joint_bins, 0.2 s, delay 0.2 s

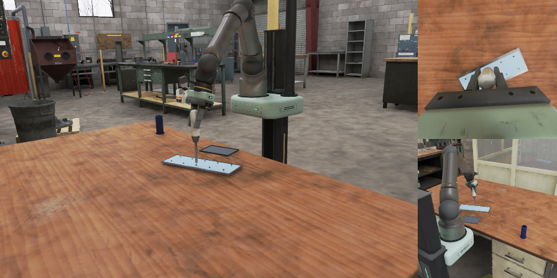R joints -39 45 -14 86 -1 32 32, 630 291 932, 34 -1 -94, 0 -100 1, 30. Torso joints 556. Base. Camera 1337 1317 1209, -58 -77 -26, -79 61 -3

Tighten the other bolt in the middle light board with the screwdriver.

128 129 128 128 128 126 128 0 128 128 128 128
